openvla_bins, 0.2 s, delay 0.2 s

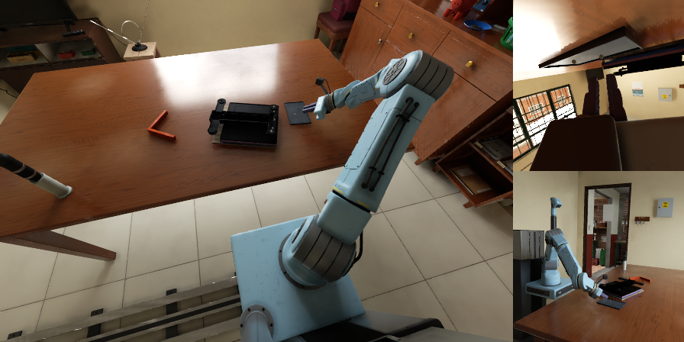R 221 -275 844, -77 6 63, -35 79 -50, 11. Base. Camera 611, 0 -54 -84

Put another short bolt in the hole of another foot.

128 129 129 128 128 129 39 128 128 128
